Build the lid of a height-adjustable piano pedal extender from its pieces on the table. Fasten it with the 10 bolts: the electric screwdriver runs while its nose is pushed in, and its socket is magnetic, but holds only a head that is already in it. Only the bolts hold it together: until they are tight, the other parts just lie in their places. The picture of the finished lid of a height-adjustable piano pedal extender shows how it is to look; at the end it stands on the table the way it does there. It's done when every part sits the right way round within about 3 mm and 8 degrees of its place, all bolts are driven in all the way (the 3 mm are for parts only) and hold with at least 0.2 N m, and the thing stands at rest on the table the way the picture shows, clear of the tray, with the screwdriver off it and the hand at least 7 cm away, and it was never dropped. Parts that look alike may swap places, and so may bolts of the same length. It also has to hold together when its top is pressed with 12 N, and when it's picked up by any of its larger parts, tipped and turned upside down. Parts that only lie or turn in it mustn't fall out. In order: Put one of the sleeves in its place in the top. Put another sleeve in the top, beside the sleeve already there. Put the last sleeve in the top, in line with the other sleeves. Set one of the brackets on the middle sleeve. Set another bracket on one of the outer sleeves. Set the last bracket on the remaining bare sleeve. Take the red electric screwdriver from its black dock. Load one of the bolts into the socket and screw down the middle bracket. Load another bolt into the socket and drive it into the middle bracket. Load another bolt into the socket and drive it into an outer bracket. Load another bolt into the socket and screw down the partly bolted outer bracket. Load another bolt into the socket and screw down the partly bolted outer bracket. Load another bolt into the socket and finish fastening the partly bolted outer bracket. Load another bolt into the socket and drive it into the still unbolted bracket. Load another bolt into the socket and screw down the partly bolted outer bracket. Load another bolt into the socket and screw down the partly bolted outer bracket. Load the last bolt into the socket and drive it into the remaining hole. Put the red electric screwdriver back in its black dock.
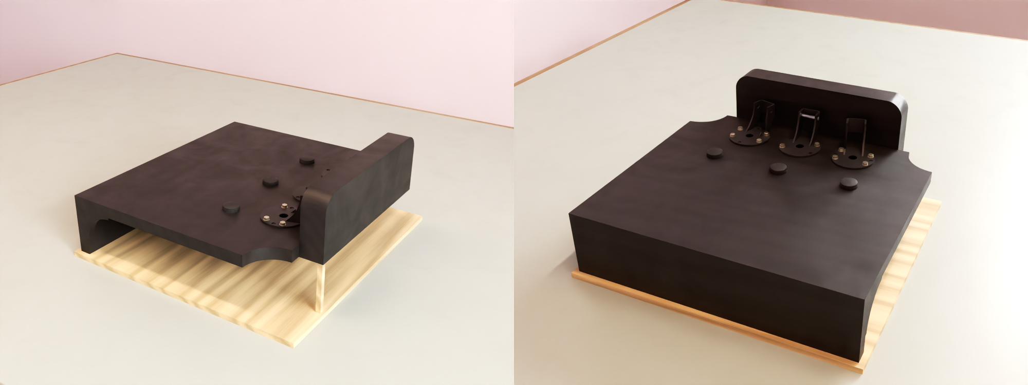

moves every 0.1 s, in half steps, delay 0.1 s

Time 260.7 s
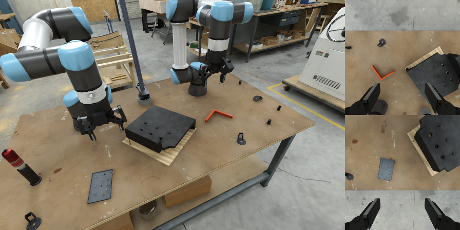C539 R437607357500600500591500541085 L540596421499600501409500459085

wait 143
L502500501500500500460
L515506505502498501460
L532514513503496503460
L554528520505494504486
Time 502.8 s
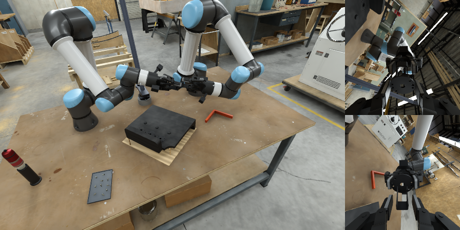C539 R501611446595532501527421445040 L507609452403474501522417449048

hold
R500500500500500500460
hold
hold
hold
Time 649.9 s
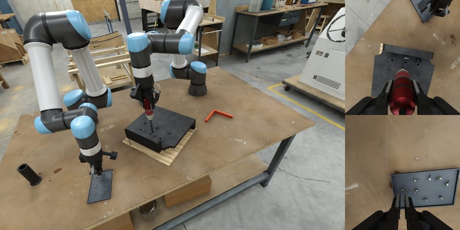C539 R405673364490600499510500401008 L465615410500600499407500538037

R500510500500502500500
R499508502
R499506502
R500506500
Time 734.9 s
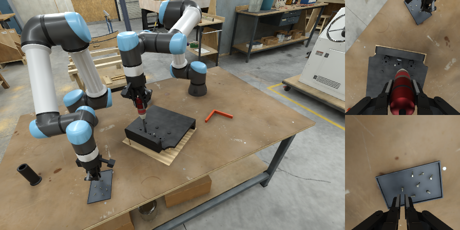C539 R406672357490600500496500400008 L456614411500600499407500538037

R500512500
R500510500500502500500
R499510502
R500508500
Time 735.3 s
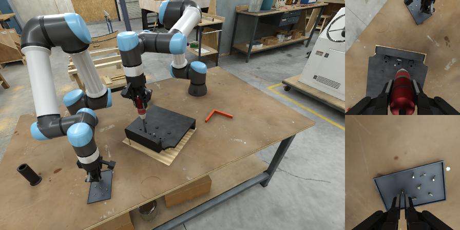C539 R406674357490600501495500400008 L456614411500600499407500538037

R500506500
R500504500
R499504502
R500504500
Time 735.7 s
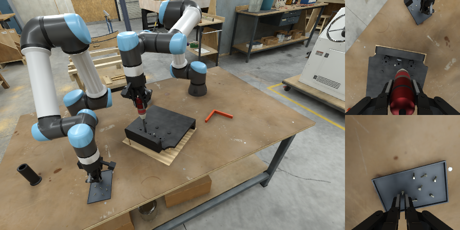C539 R406675357490600501495500400008 L456614411500600499407500538037

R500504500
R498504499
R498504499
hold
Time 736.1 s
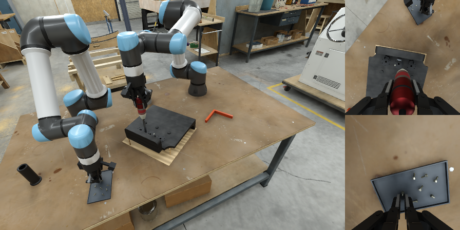C539 R406676357490600501495500400008 L456614411500600499407500538037

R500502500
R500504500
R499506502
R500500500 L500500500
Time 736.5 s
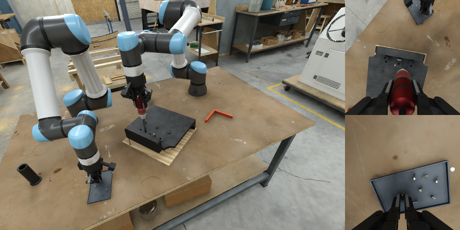C539 R406677357490600500495500400008 L456614411500600499407500538037

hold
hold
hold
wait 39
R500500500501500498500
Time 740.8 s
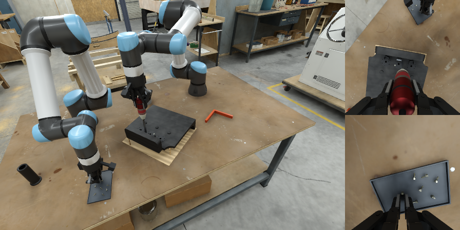C539 R406677357490600500495500400008 L456614411500600499407500538037

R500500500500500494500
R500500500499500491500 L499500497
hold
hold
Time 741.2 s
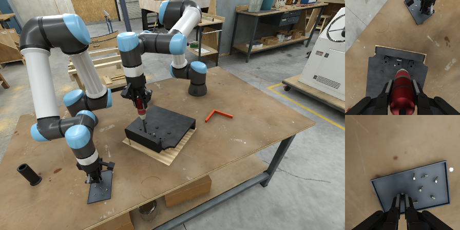C539 R406677357495600500495500400008 L456614411500600499407500538037

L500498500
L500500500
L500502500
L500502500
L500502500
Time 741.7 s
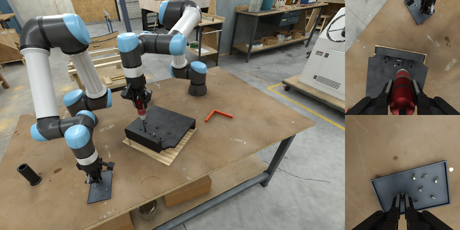C539 R406677357495600500495500400008 L456615411500600499407500538037

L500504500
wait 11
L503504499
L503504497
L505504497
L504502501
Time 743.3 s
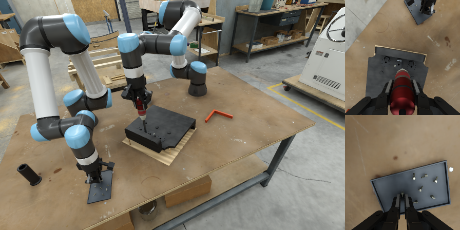C539 R406677357495600500495500400008 L457615411499600500407500538037

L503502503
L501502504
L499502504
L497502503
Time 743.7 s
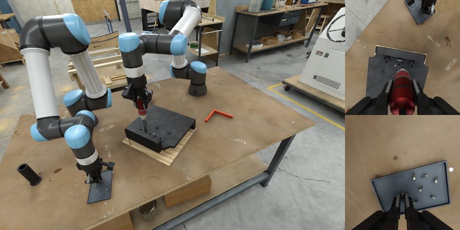C539 R406677357495600500495500400008 L457615411500600499407500538037

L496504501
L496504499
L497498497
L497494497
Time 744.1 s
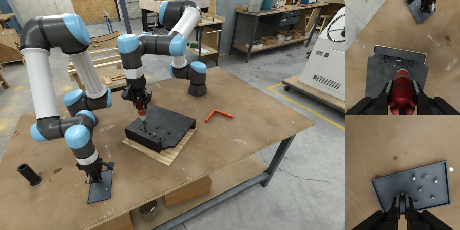C539 R406677357495600500495500400008 L456616411500600499407500538037

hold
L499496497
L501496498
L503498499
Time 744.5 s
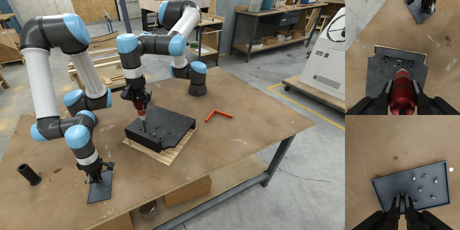C539 R406677357495600500495500400008 L456615411500600500407500538037

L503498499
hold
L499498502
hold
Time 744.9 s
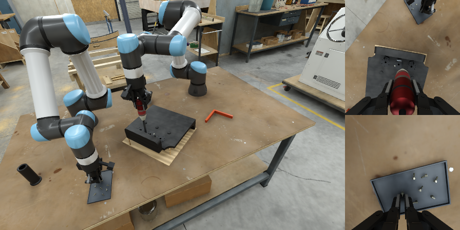C539 R406677357495600500495500400008 L456615411500600500407500538037

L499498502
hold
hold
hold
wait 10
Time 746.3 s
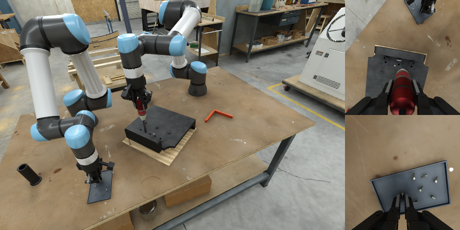C539 R406677357495600500495500400008 L456616411500600499407500538037

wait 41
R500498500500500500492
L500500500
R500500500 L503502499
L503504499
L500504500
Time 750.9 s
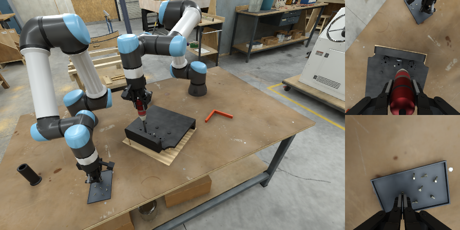C539 R406677357495600500495500400001 L457616411500600499407500538037

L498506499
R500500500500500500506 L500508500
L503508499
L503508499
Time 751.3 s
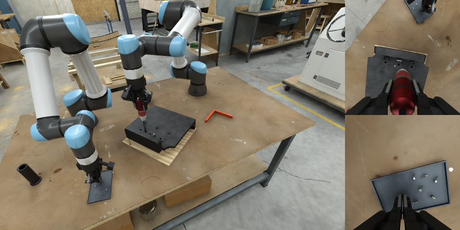C539 R406676357495600500495500400002 L457616411500600499407500538037

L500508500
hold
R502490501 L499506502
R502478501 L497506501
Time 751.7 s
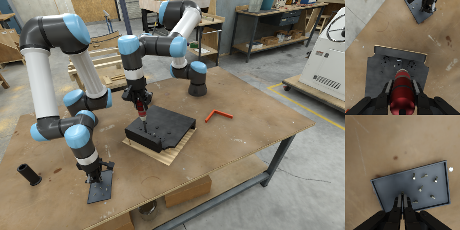C539 R406676357495600500495500400002 L457617411500600500407500538037

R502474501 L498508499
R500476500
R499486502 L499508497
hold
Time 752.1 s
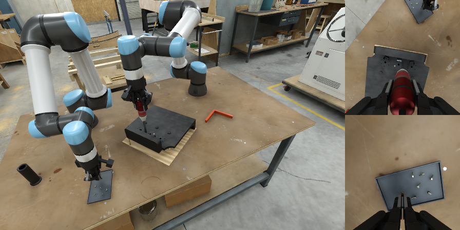C539 R406671357495600500495500400002 L456617411500600500407500538037

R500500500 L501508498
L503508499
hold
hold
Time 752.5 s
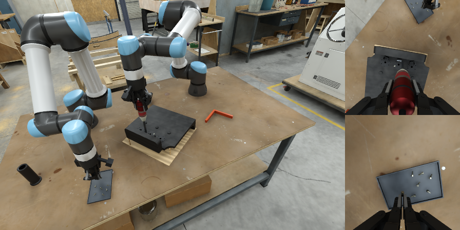C539 R406671357495600500495500400002 L457617411500600500407500538037

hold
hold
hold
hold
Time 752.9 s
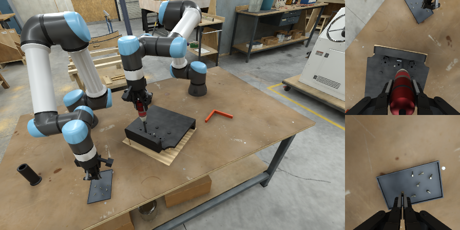C539 R406671357495600500495500400002 L457617411500600500407500538037

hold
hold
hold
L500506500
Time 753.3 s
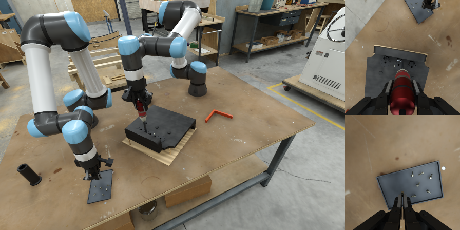C539 R406671357495600500495500400002 L457617411500600500407500538037

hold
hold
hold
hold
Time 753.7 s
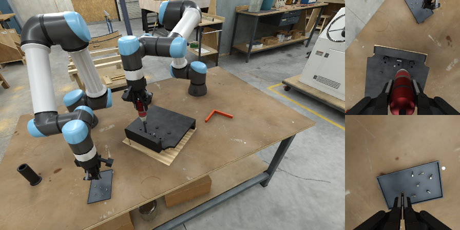C539 R406671357495600500495500400002 L457617411500600500407500538037

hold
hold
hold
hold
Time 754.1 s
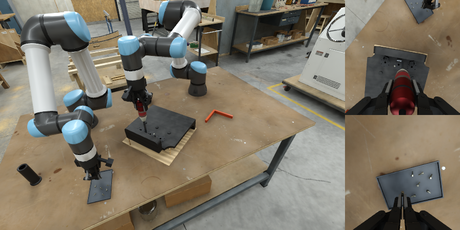C539 R406671357495600500495500400002 L457617411500600500407500538037

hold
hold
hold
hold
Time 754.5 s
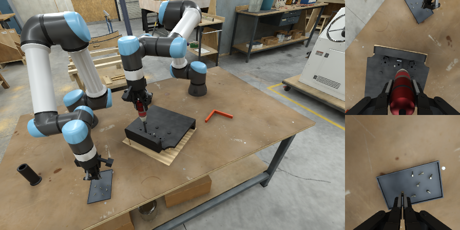C539 R406671357495600500495500400002 L457617411500600500407500538037

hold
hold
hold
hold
